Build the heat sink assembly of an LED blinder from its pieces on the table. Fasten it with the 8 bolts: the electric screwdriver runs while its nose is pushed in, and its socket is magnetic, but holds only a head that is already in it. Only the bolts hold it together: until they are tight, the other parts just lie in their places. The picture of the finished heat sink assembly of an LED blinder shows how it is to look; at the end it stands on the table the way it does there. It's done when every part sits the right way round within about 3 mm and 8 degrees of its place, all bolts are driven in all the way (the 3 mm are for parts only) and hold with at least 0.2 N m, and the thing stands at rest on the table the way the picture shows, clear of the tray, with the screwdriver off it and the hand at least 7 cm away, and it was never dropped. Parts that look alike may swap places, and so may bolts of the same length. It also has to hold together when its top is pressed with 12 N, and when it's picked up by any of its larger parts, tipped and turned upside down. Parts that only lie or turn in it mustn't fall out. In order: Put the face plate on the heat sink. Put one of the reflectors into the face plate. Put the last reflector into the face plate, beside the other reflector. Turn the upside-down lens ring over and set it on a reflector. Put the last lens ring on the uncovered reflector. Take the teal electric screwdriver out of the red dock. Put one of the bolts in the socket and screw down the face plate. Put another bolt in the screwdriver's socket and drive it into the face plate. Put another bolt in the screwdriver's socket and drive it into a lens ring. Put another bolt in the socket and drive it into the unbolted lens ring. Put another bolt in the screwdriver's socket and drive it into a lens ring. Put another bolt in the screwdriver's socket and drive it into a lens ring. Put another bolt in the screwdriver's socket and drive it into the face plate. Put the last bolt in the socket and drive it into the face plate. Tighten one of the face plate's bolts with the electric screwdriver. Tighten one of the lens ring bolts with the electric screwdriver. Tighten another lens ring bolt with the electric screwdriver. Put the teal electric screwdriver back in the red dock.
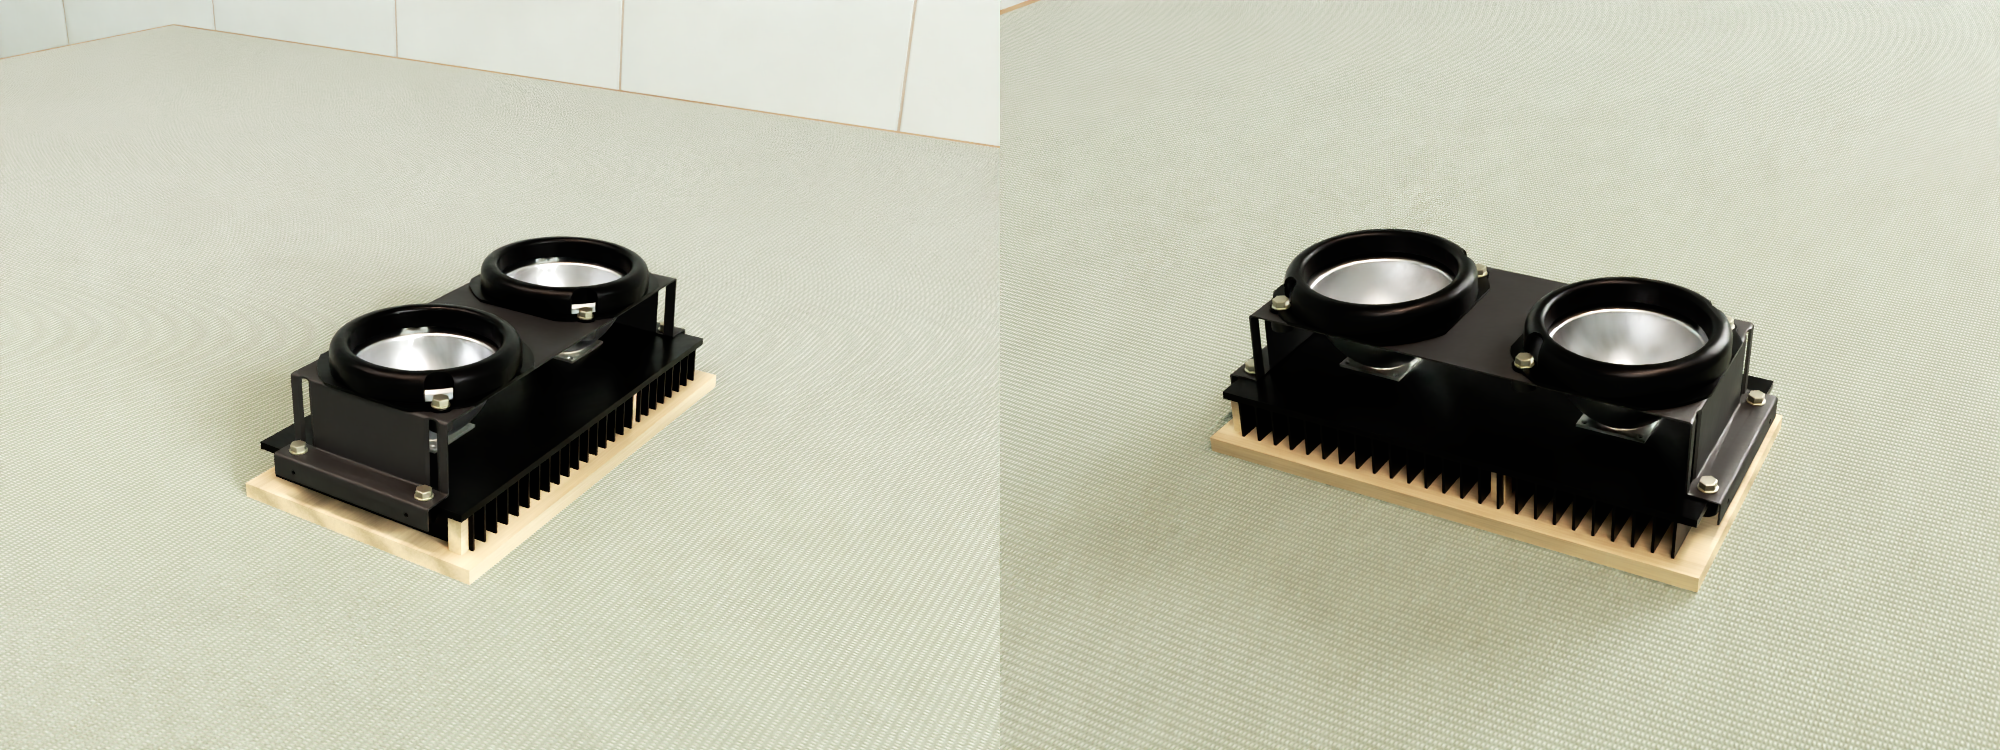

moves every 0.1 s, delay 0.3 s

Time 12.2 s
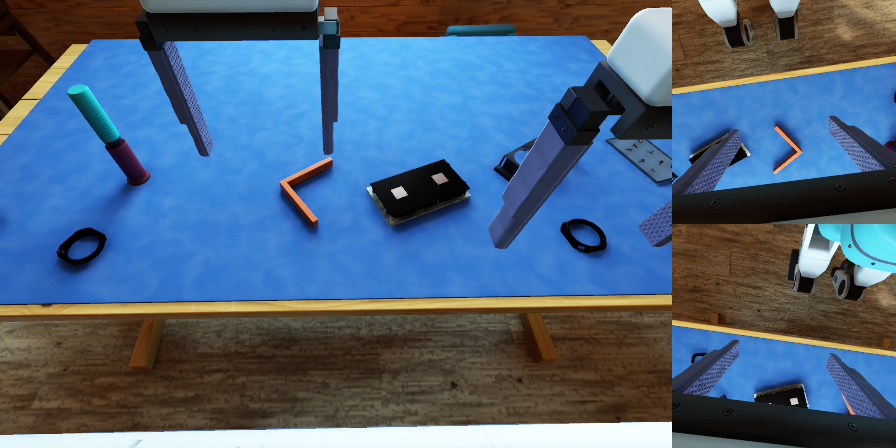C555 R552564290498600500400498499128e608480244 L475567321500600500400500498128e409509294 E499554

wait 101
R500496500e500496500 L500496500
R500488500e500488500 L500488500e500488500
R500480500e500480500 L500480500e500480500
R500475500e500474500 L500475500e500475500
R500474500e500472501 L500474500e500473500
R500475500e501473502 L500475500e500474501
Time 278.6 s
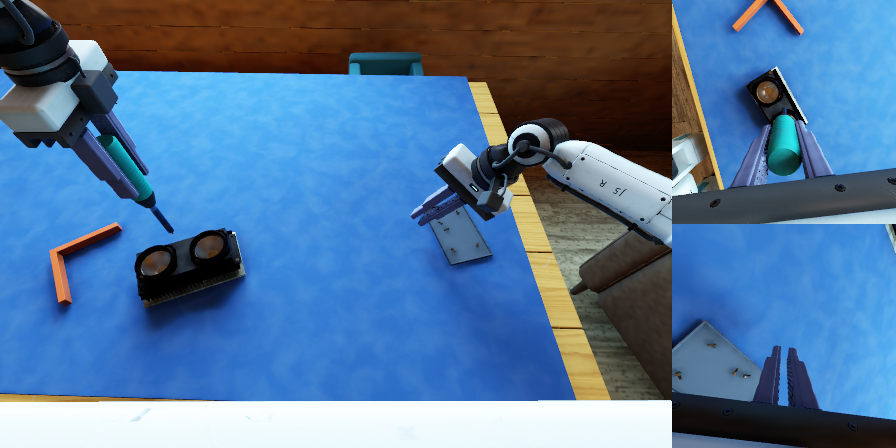C556 R544644347460591514423459549010e607570274 L420595332501600500493500600033e374524273 E500556

R534505518498474482500 L501503499
R526503513498481487500
R517501509499487491500
R508501504499493495500 L500498500
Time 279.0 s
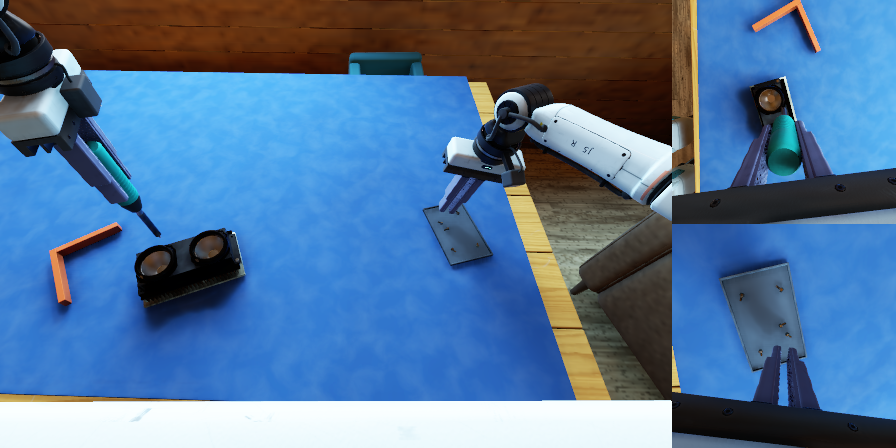C556 R562646356488599503401487508010e597565285 L415598332500600499475501597033e372525270 E500556

R502500502
hold
hold
hold
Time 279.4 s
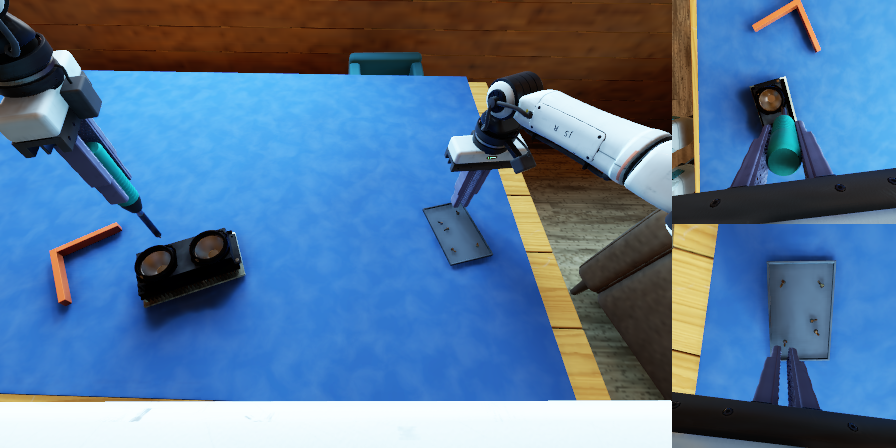C556 R568647360499600499400499491010e590562291 L414598332500600499476501597033e372526270 E500556

hold
hold
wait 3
L501500500
L502505500
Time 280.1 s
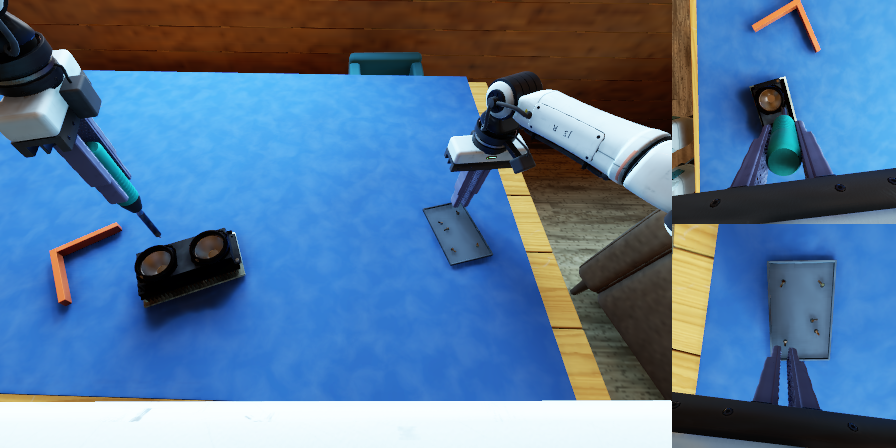C556 R568647360499600499400499492010e590562291 L414598332500600499476501597033e372525270 E500556

L503510500e501499502
L503514500
L504514500
L502512500
L501507501
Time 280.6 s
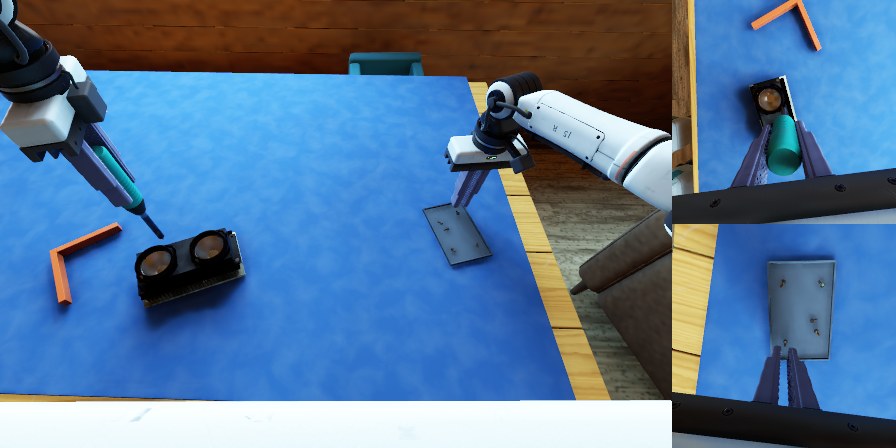C556 R568647360499600499400499492010e590562291 L415600332500600499476501597033e372526271 E500556

L500504501
L500502500
L500501500
hold
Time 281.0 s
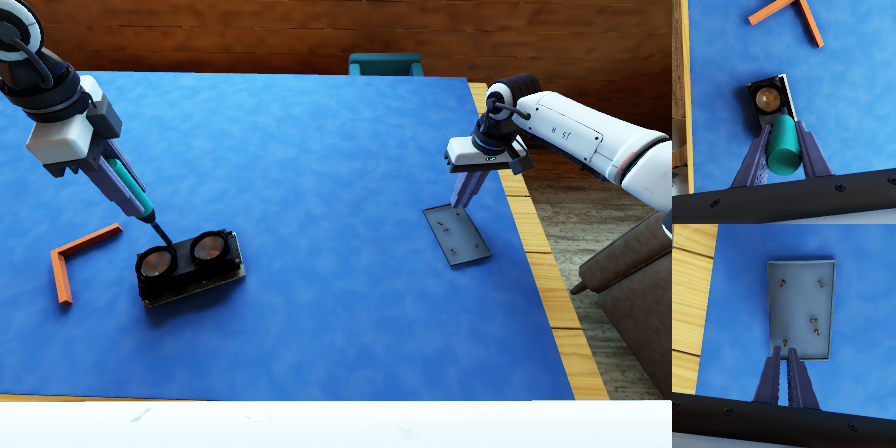C556 R568647360499600499400499492010e589562291 L416606332500600499476501597033e373528272 E500556

hold
hold
hold
L500500500
L499499500
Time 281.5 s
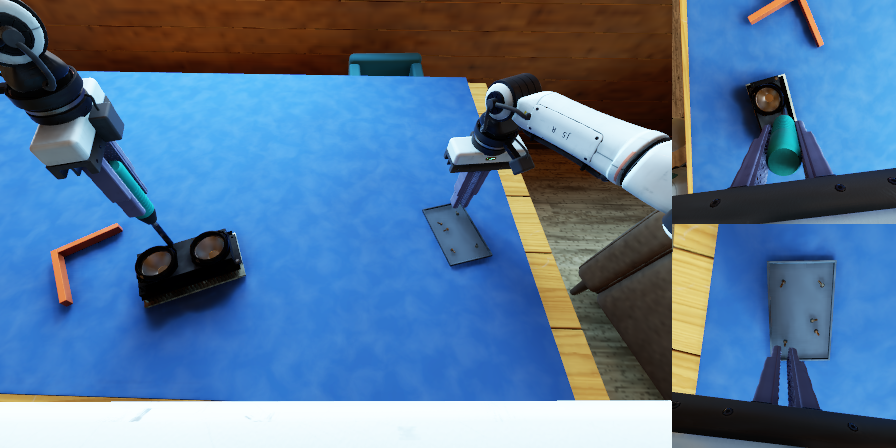C556 R568647360499600500400499492010e589562291 L416607333500600499476501597033e373528272 E500556

L499499499
hold
L499499498
L499500498
L499500499
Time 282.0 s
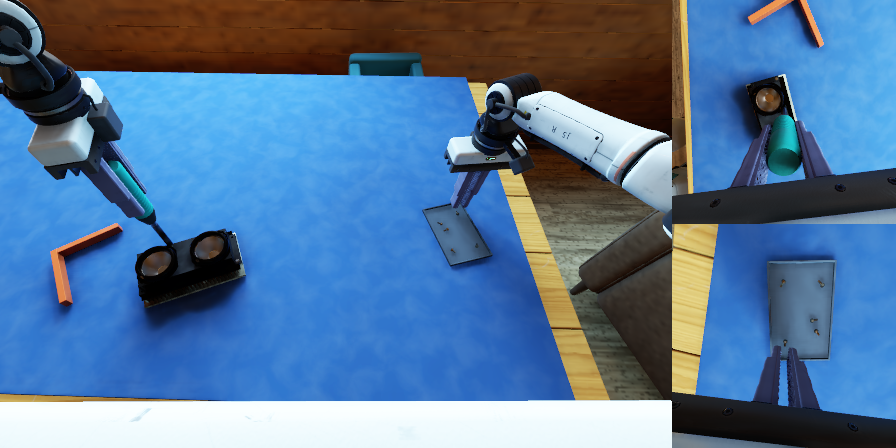C556 R568647360499600499400499492010e589562291 L416607332500600499476501597033e372528272 E500556

L500500499
L501501499
L502501500
hold
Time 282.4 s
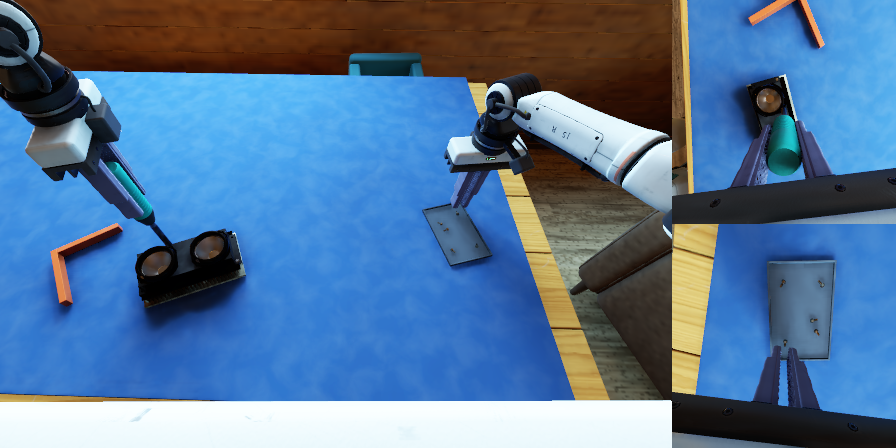C556 R568647360499600499400499492010e589562291 L416607332501600500476500597033e372528271 E500556

L500501501
L499501501
L498502501
L498502500
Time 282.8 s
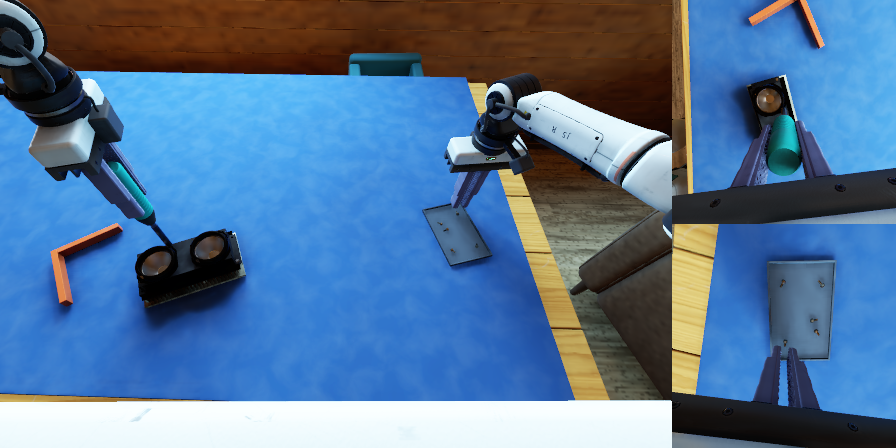C556 R568647360499600500400499492010e589562291 L416607332500600499476501597033e372528272 E500556

L499502500
L499503499
hold
L499504500
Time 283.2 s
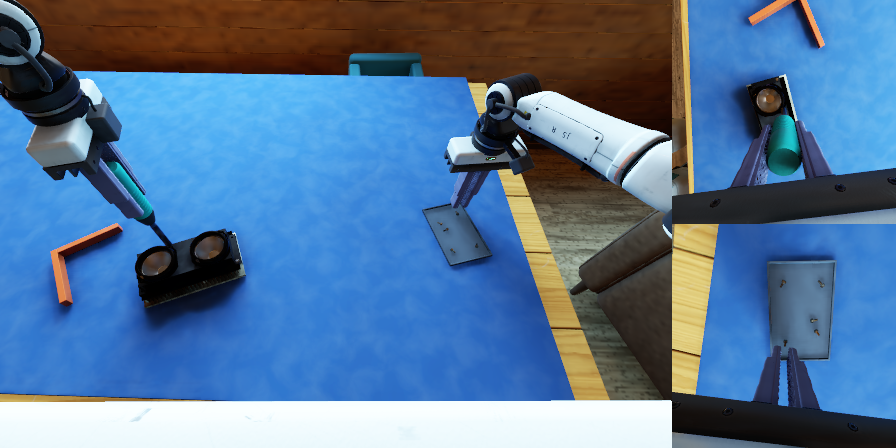C556 R568647360499600500400499492010e589562291 L415607332501600499476501597033e372528272 E500556

L500503501
hold
L499502501
L498500500
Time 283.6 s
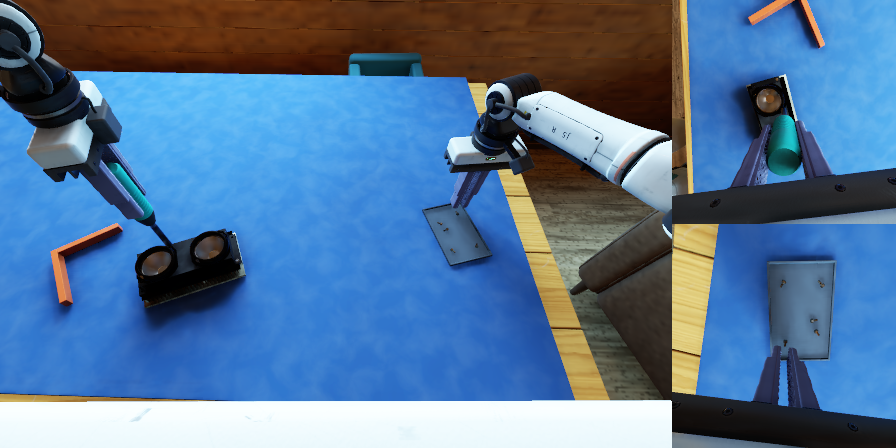C556 R568647360499600500400499492010e589562291 L415607332501600499476501597033e372528272 E500556

L498501499
L499501498
L500501498
L501501499
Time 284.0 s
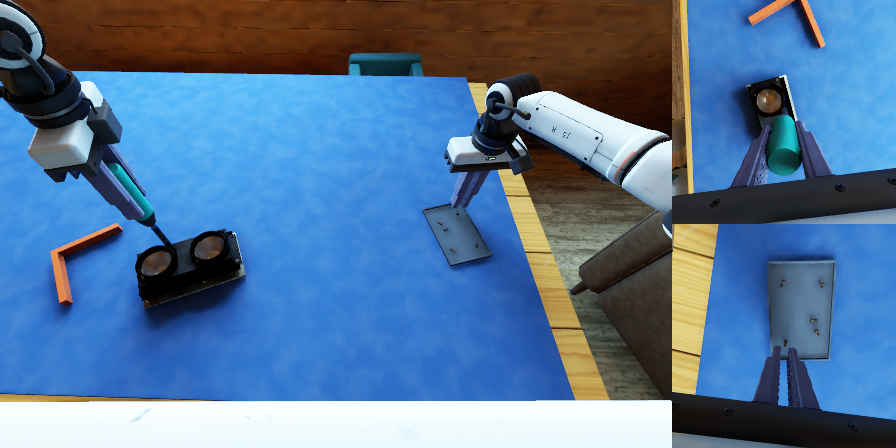C556 R568647360499600499400499492010e589562291 L415608332501600499476501597033e372528272 E500556

L501501500
L501501501
L500501501
L499501501
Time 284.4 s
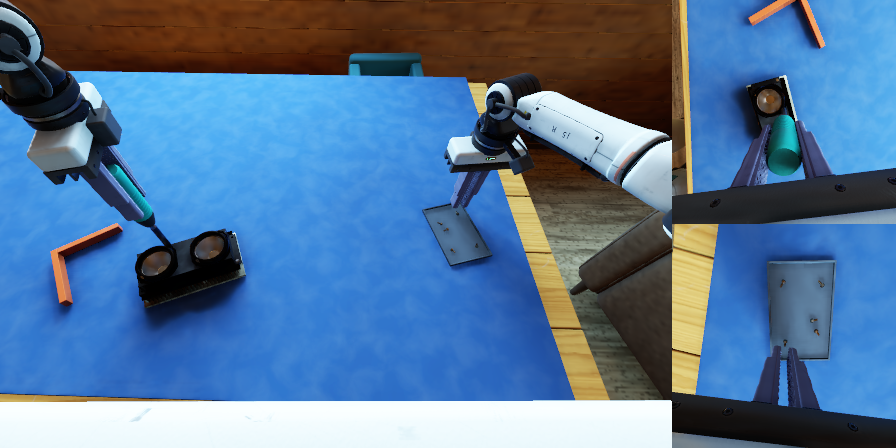C556 R568647360499600500400499492010e589562291 L415608332500600500476500597033e372529271 E500556

hold
hold
hold
hold
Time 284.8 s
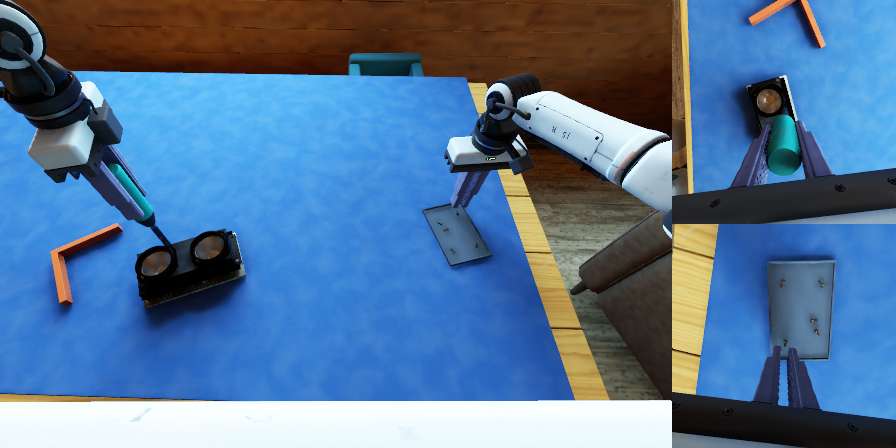C556 R568647360499600500400499492010e589562291 L415608332500600499476501597033e372528272 E500556

hold
L500501499
L500500498
L501500498
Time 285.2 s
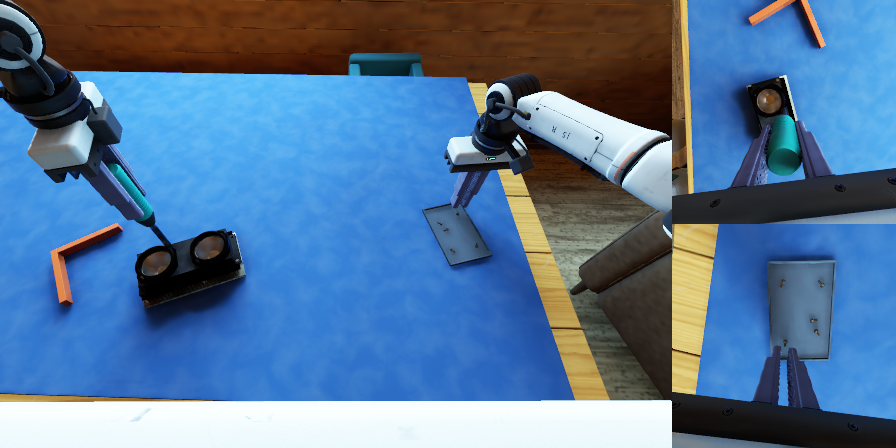C556 R568647360499600500400499492010e589562291 L415608332500600499476501597033e372529272 E500556

L502500501
L502500503
L500500504
L498500502
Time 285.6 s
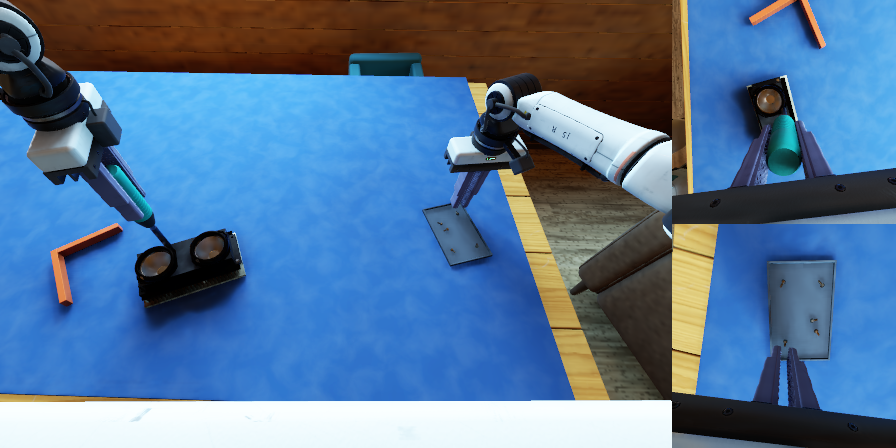C556 R568647360499600499400499492010e590562291 L416608331500600500476500597033e372529271 E500556

L497500501
L497500500
L498501499
L499501498
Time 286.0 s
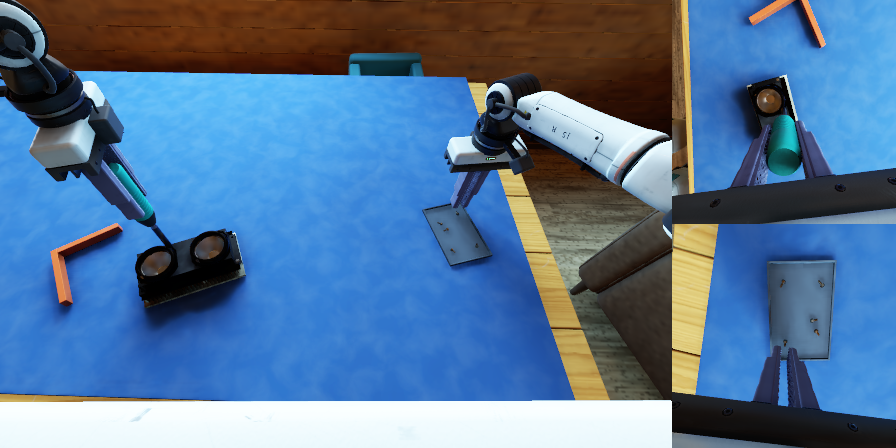C556 R568647360499600500400499492010e589562291 L415608332501600498476502597033e372529272 E500556

L500501498
L501501499
L502501501
hold
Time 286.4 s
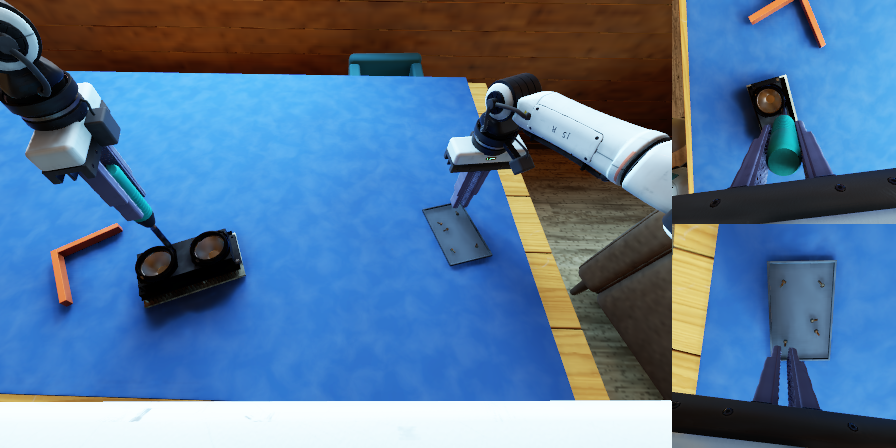C556 R568647360499600500400499492010e589562291 L415608332501600500476501597033e371529271 E500556

L500501502
L499501502
L498501501
L498501500
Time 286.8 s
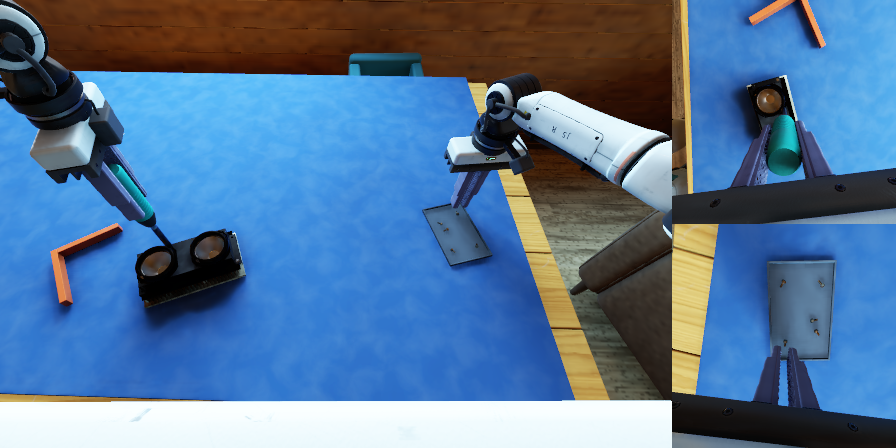C556 R568647360499600499400499492010e589562291 L416608332500600499476501597033e372529272 E500556

L498501499
hold
L500501500
hold
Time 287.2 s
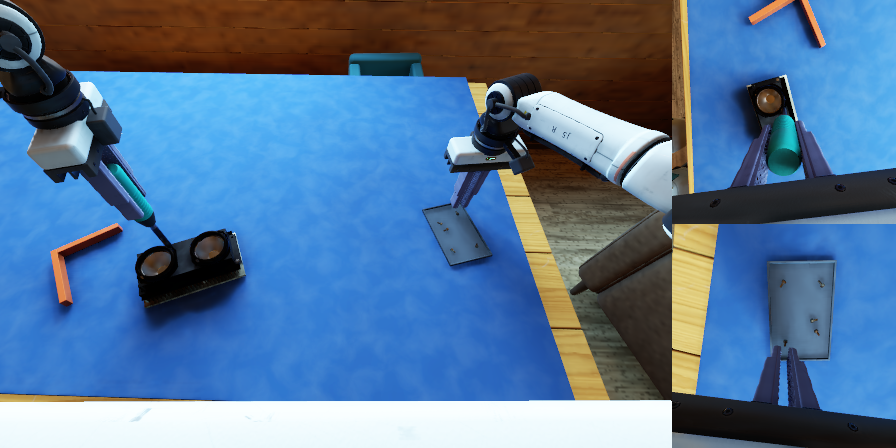C556 R568647360499600500400499492010e589562291 L415608332501600499476501597033e372529272 E500556

hold
hold
hold
hold
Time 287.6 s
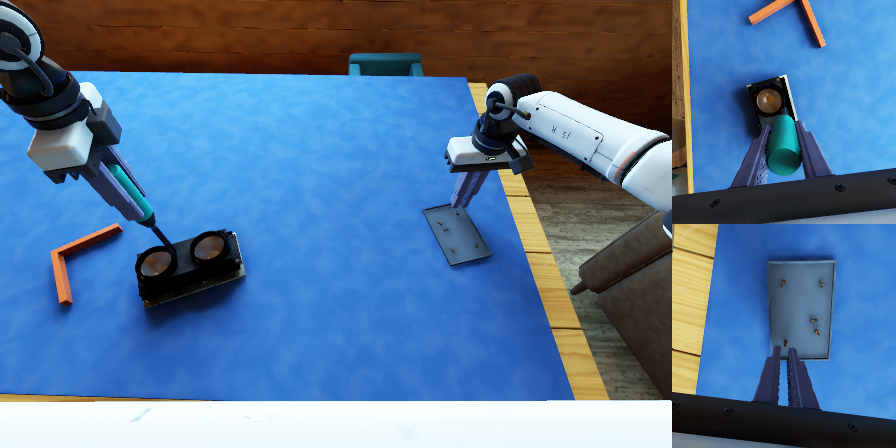C556 R568647360499600500400499492010e589562291 L415608332501600499476501597033e372529271 E500556

hold
hold
hold
hold
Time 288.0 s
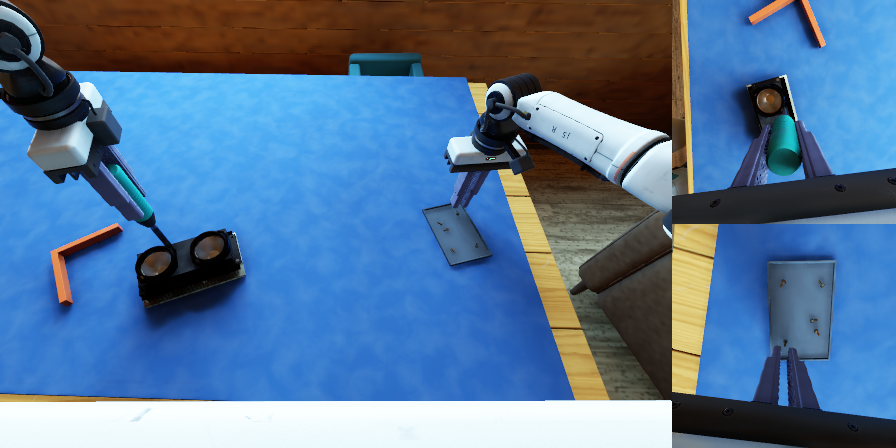C556 R568647360499600500400499492010e589562291 L415608332501600499476501597033e372529271 E500556

R500501500
R500505500500498500500 L500503500
R499510500501496500500 L499504499
R499512500501497500500 L499505499
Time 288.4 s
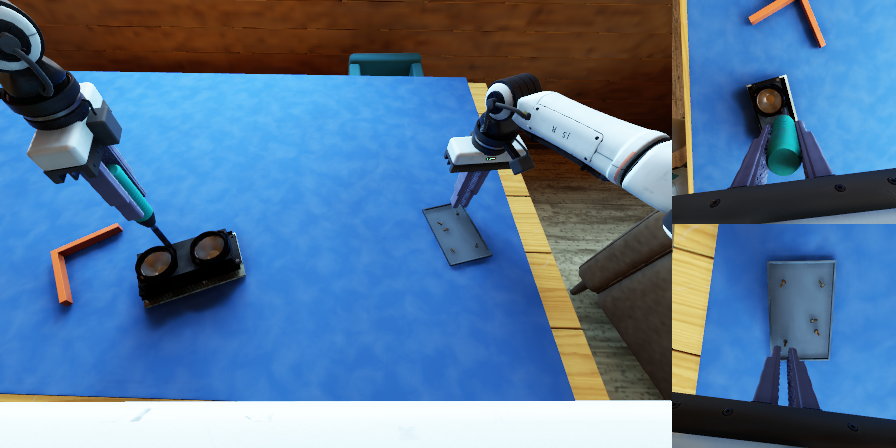C556 R568647360499600500400499492010e589562291 L415608332501600499476501597033e372529271 E500556

R500511500500498500500 L499506499
R501508501 L499507499
R500505501 L499507499
hold
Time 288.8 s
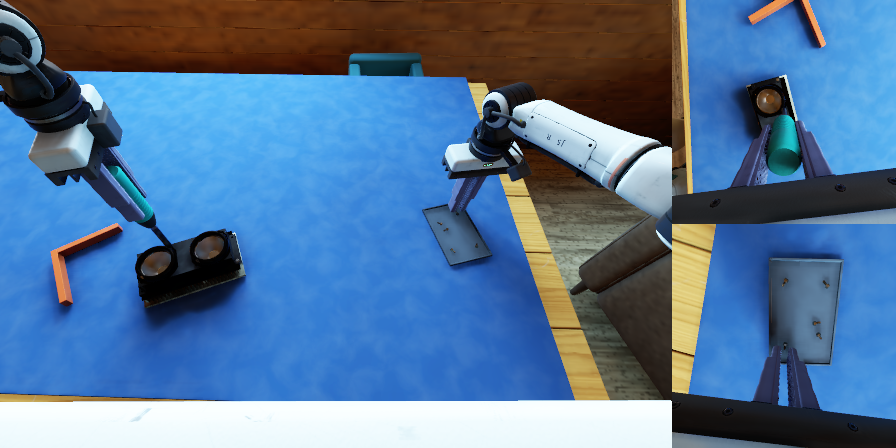C556 R568651360499600500401499488010e589564291 L415609332501600500476500597033e372529271 E500556

R500501500
hold
hold
L499506499
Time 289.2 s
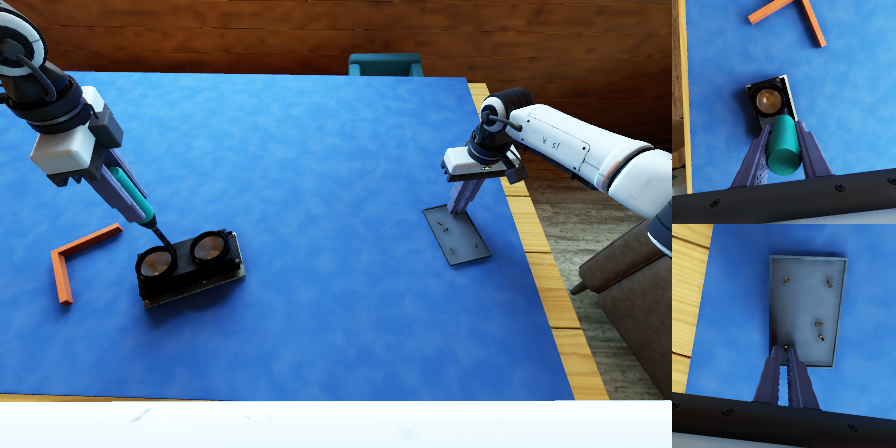C556 R568653361498600500401499487010e587565291 L415609332501600500476500597033e372529271 E500556

hold
hold
L499506500
hold
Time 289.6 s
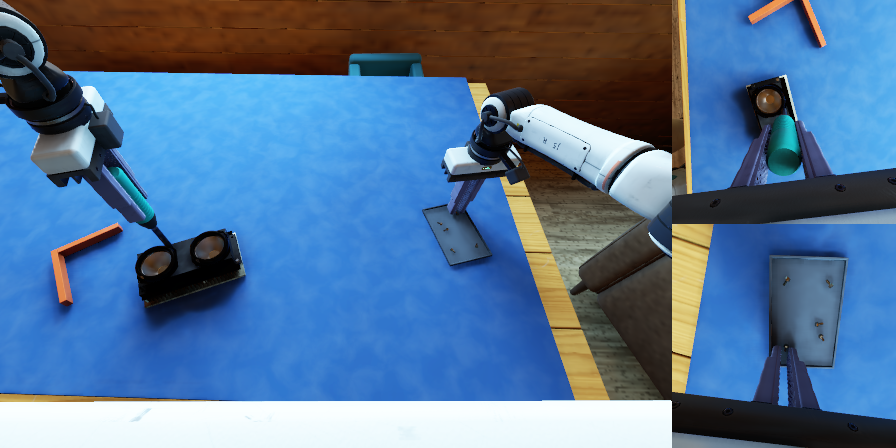C556 R568653361498600500401498487010e587565291 L415609332501600500476500597033e372529271 E500556

hold
L499503500
L500500500
L500499500
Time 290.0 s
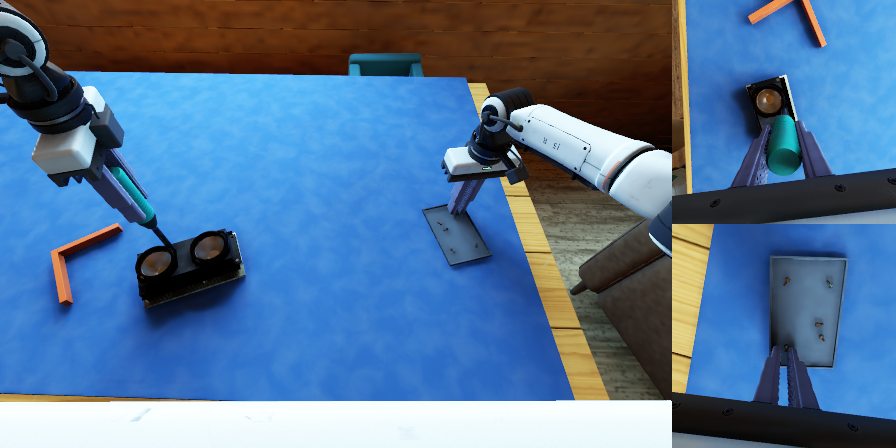C556 R568653361499600500401499487010e587565291 L415609332501600499476501597033e372529272 E500556

L500499500
hold
hold
hold
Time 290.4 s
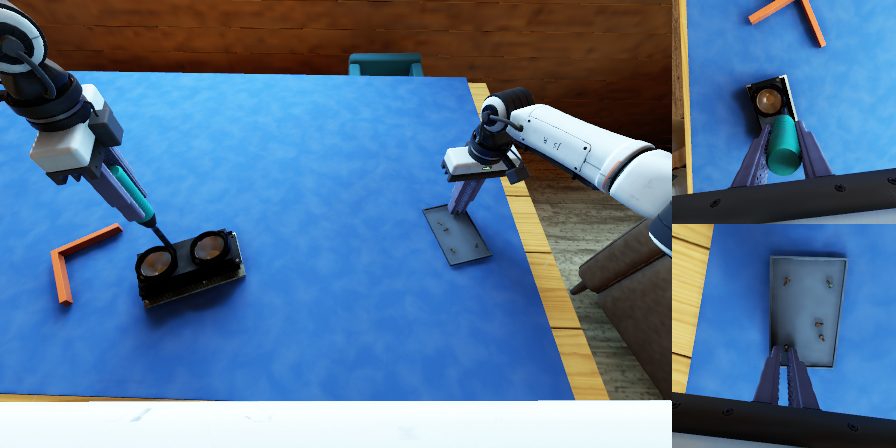C556 R568653360499600500401499487010e588565291 L415608332501600499476501597033e372529272 E500556

hold
hold
hold
hold
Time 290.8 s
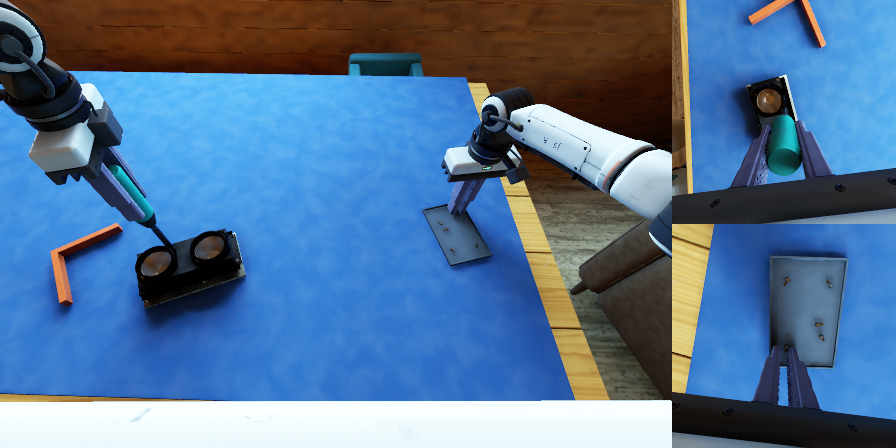C556 R568653360499600500401499487010e588564291 L415608332501600499476501597033e372529271 E500556

R499500501500500500490
hold
hold
hold
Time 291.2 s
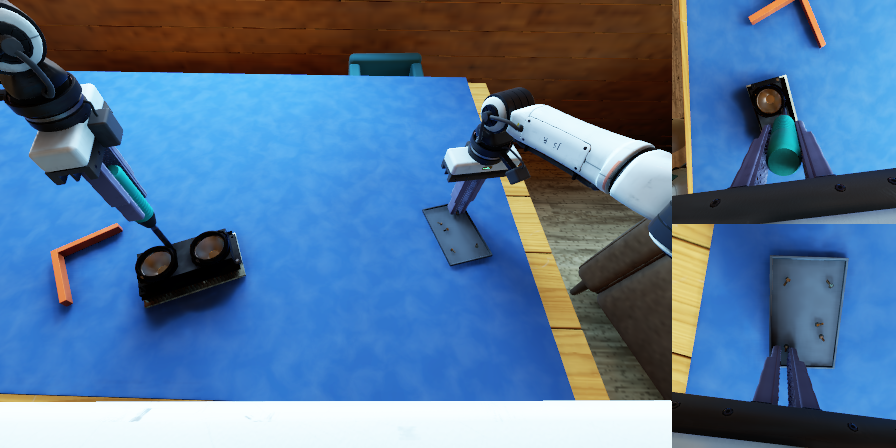C556 R568653360499600500401499487010e588565291 L415608332501600499476501597033e372529271 E500556

hold
hold
hold
hold
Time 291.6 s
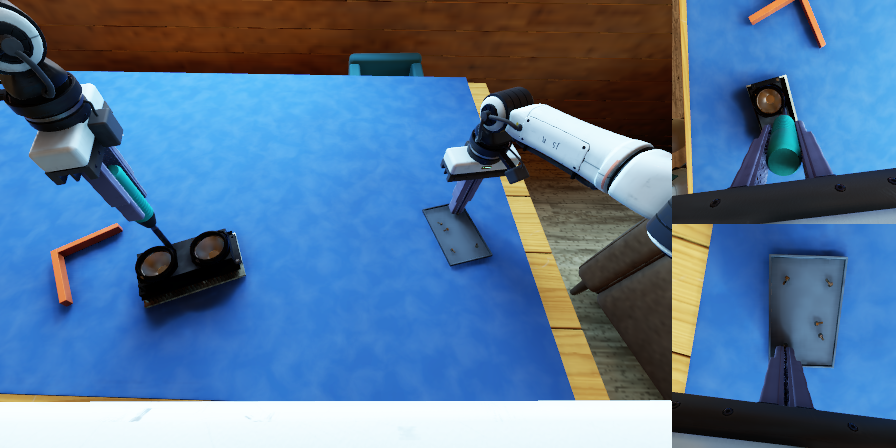C556 R568653361499600500401499487002e587564291 L415608332501600499476501597033e372529271 E500556

hold
hold
hold
hold
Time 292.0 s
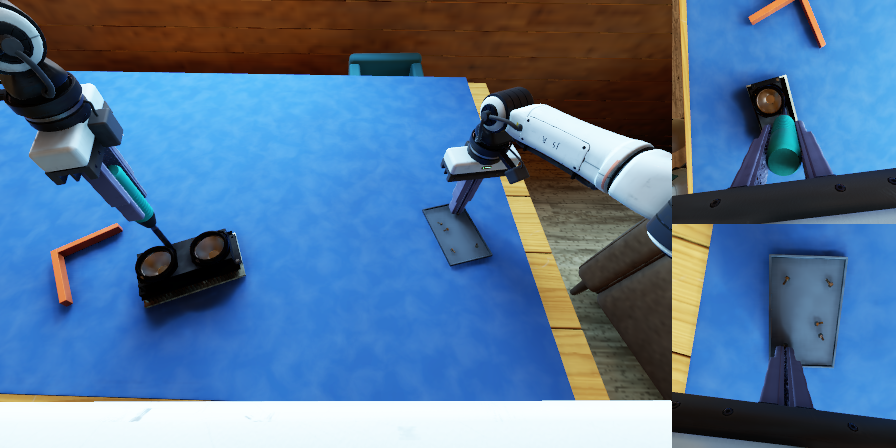C556 R568653361499600500401499487002e587564291 L415608332501600499476501597033e372529271 E500556

hold
hold
hold
hold
